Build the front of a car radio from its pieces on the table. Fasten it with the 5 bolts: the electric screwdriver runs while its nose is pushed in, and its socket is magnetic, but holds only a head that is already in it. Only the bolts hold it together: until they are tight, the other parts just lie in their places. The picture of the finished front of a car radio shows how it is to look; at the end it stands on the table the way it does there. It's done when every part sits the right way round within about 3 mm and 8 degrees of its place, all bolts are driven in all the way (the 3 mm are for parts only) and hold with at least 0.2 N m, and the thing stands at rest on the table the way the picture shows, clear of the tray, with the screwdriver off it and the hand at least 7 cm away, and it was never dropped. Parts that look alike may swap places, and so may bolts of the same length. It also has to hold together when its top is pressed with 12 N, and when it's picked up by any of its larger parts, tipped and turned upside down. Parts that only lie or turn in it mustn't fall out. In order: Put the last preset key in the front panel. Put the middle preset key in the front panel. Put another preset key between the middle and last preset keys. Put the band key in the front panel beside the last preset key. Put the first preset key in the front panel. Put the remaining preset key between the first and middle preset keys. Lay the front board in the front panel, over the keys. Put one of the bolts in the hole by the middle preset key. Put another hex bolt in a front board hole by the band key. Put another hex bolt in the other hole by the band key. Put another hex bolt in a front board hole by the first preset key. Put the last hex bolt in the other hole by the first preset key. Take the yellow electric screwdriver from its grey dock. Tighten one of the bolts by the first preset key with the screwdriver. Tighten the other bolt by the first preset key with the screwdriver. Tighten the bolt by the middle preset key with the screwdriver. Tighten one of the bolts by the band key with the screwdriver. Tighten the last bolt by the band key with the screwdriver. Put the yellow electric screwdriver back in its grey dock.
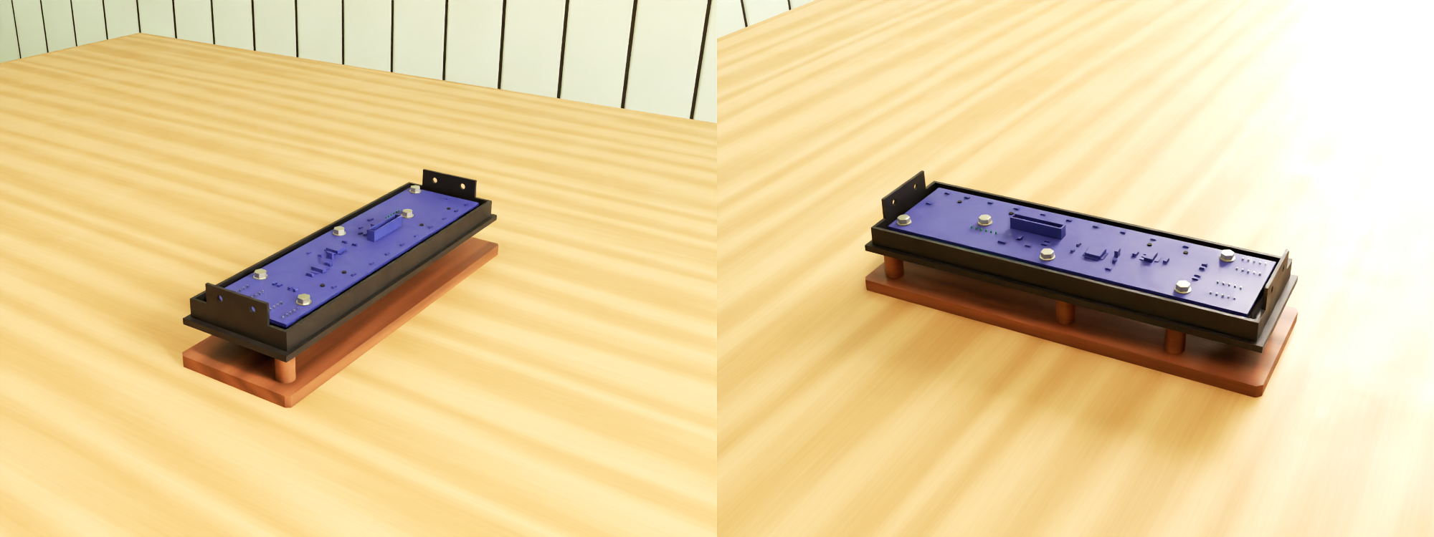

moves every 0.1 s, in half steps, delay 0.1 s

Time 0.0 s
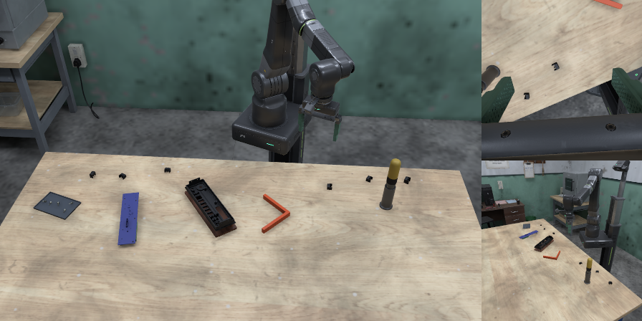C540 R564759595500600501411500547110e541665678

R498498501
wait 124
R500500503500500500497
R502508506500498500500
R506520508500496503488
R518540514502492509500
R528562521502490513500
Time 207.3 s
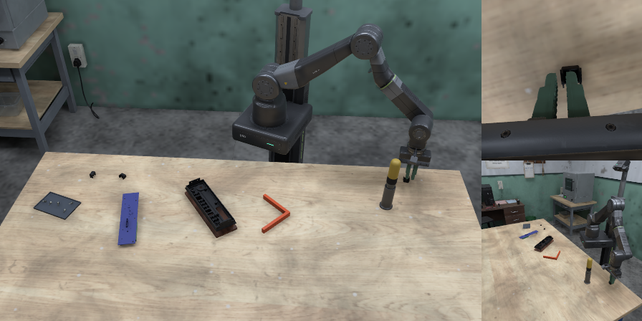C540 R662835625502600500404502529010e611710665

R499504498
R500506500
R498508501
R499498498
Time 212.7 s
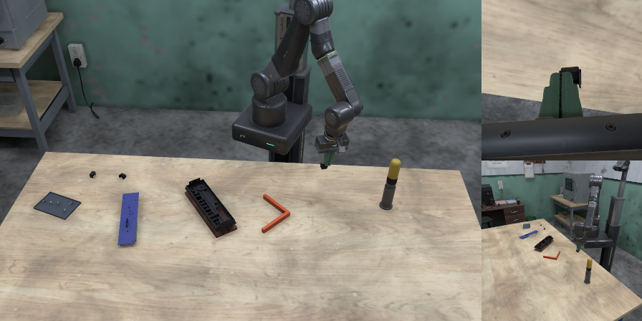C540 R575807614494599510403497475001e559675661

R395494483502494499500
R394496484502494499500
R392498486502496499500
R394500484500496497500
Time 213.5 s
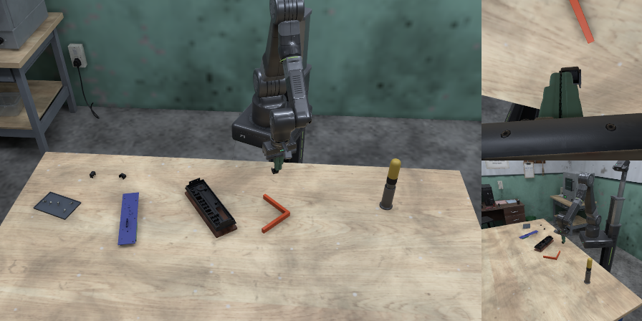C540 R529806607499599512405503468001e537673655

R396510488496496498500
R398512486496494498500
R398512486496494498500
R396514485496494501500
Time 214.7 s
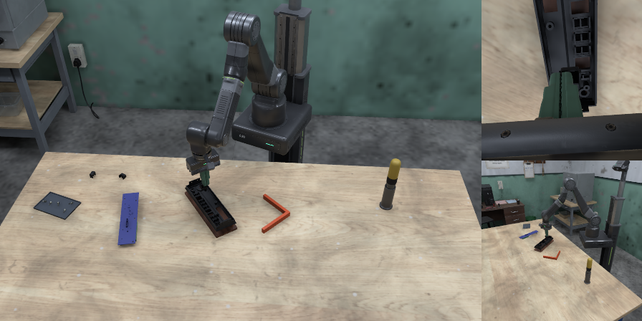C540 R465817598503600503412504452001e501685641

R492530499
R498520501498500501500
R500510503
hold
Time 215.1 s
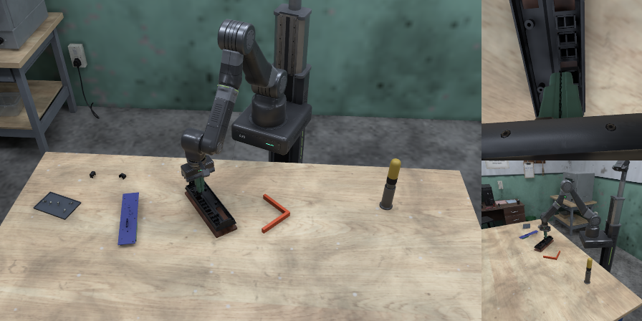C540 R461823598502600502413503450001e497690637

R501500502
hold
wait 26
R501504502
R501508502
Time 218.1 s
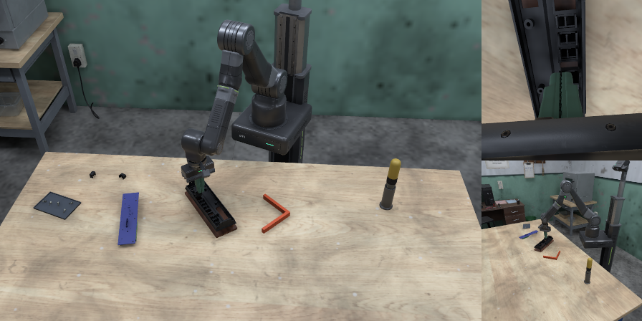C540 R461824598502600502413503450001e497690636

R501510502
R501510502
R501510502498500501500
R501508502
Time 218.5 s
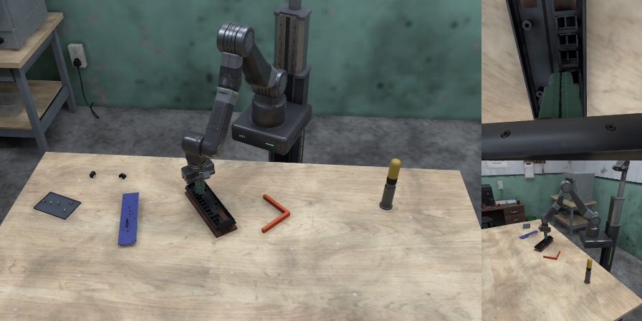C540 R461826598502600502413503450001e497691635

R501506502
R501506502
R501506502
R501504502
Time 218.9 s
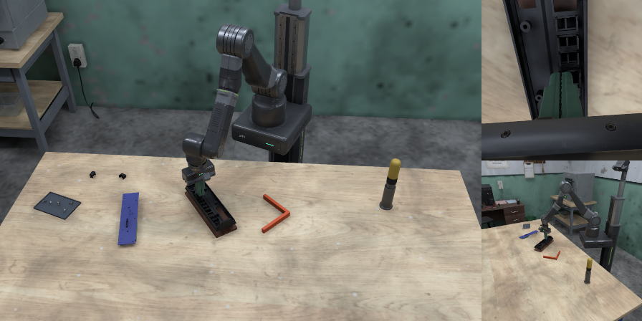C540 R461828598501600501413502450001e496692634

R501506502
R501508502
R500508500
R500506500
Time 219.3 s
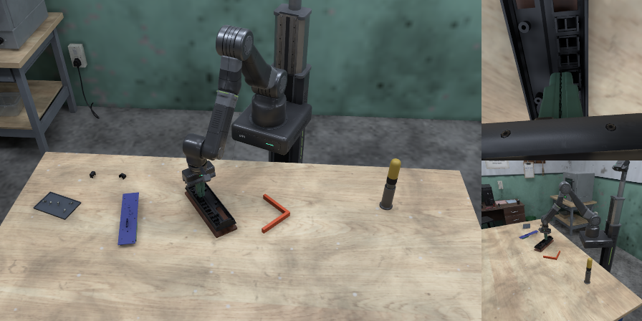C540 R461830598501600501413502450001e496693633

hold
R501498502
hold
hold
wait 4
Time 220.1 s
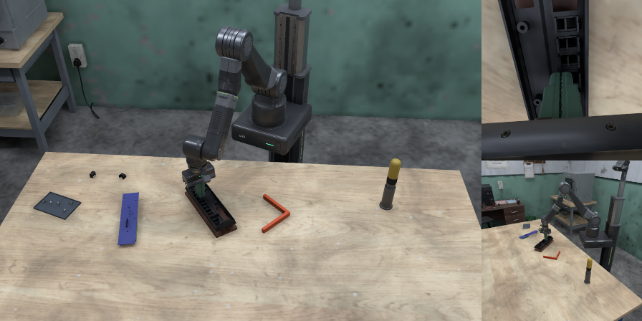C540 R461830598501600501413502450001e496693633

hold
hold
R500498500500500500515
R500498500500500500508
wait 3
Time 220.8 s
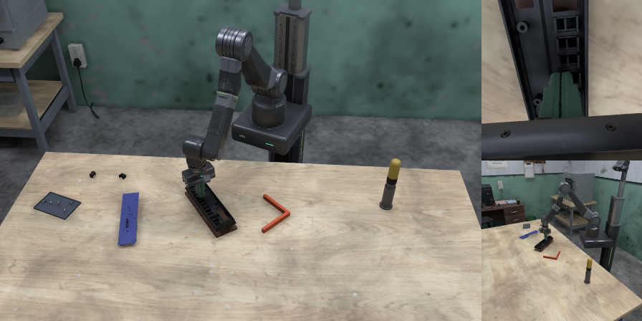C540 R461830598501600502413502450002e496693633

hold
hold
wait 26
R501498502
R501490502
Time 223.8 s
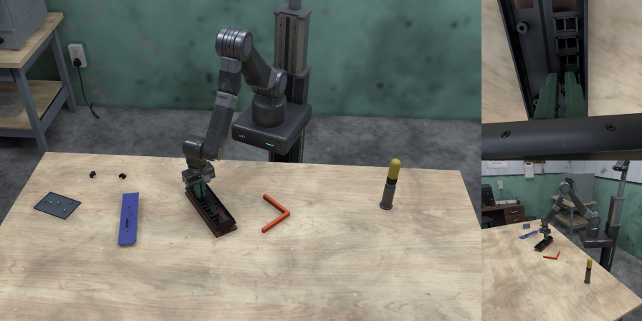C540 R461830598501600502413502450007e496693633

R501482502
R500468503
R500456503
R500460503
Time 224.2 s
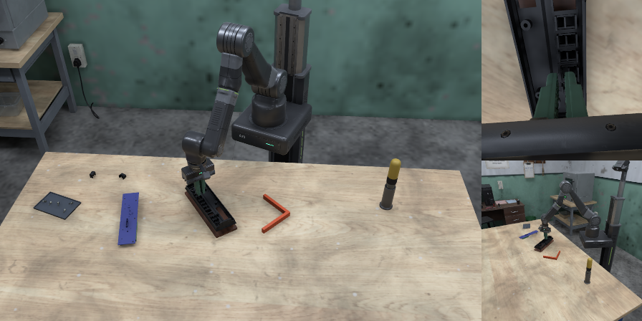C540 R461825598501600501413502450007e497691635

R501472502
R501486502
hold
hold
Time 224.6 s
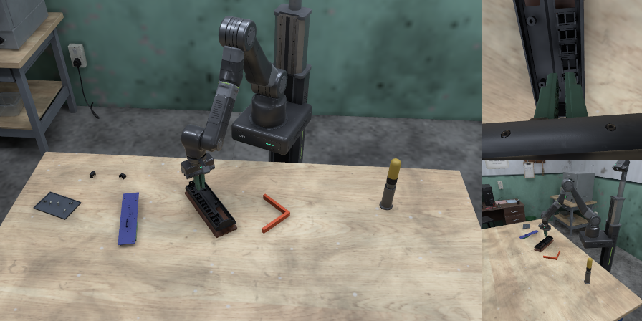C540 R461820598501600502413502450007e498688639

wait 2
B500499500
B503494500
B507484500
B511472500
B515462500
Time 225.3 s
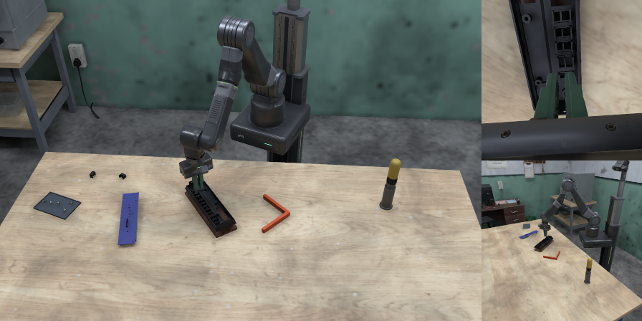C540 R458820599501600502413502450007e495688639

B519454500
B521447500
B523442500
B524440500
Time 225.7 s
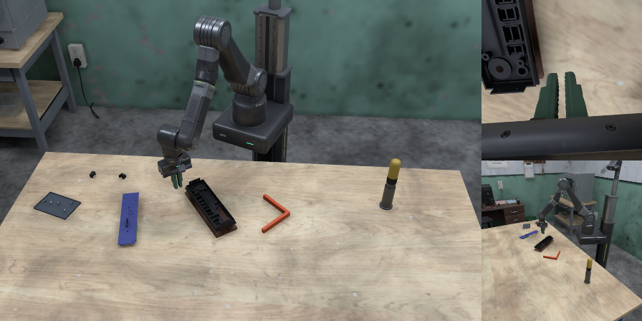C540 R437820601501600502413502450007e474688641

B524440500
B524442500
B522446500
B520451500
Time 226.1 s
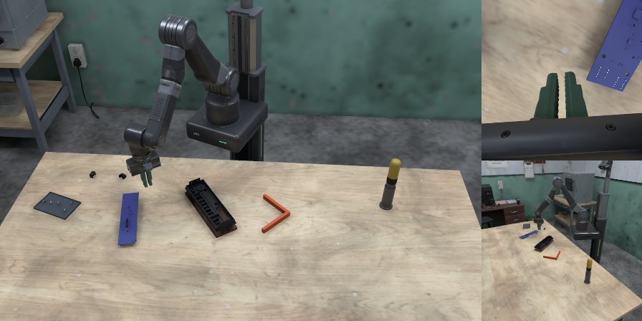C540 R409820604501600501413502450007e446688644

B516459500
R503498500 B513468500
B509479499
B504490500
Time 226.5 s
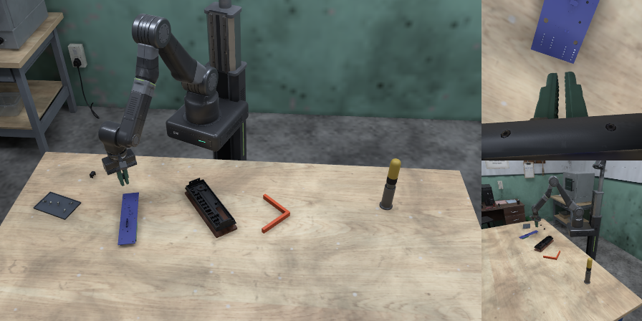C540 R389820606501600501413502450007e427688646

hold
hold
hold
hold
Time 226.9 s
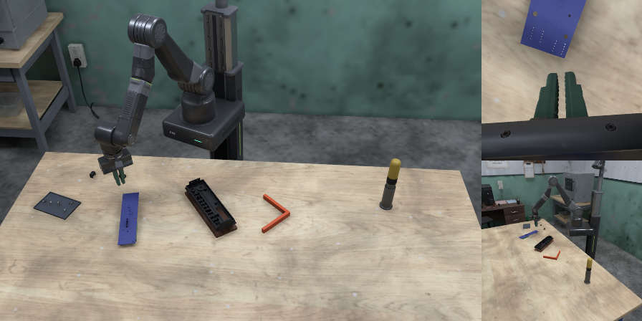C540 R387820606501600501413502450007e424687646

hold
hold
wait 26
R501498504499500498503
R500498513496502498500
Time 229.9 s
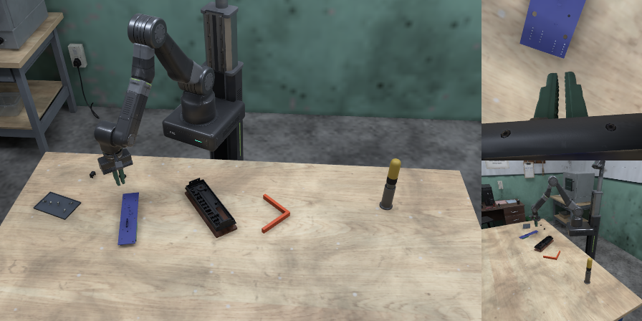C540 R387820606501600502413502450007e424688646

R495498526492504496511
R491496544487508492500
R487498562483512490510
R484504579480516490500
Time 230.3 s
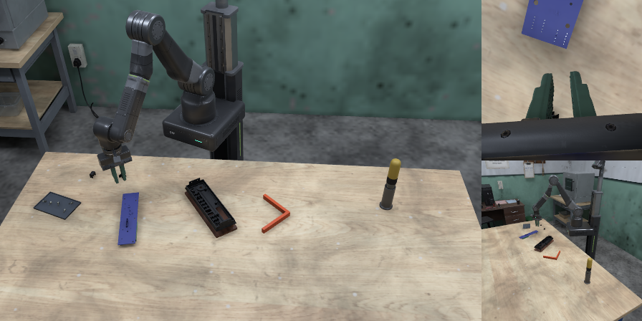C540 R385820611505600496412502453018e422685650

R483510585480520493509
R483514580482520496500
R486516568486518498500
R490512547492514499500
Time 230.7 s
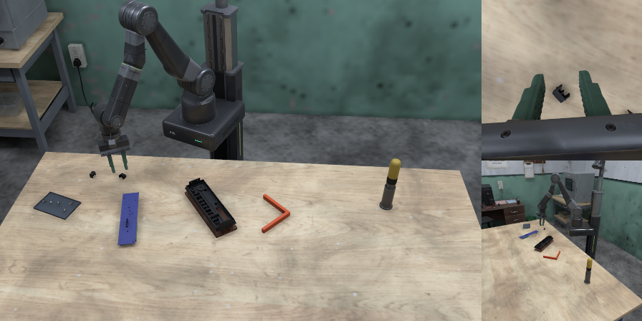C540 R382822628508598480406501465038e414682661

R496506528497508500500
hold
R502498503500500500506
hold
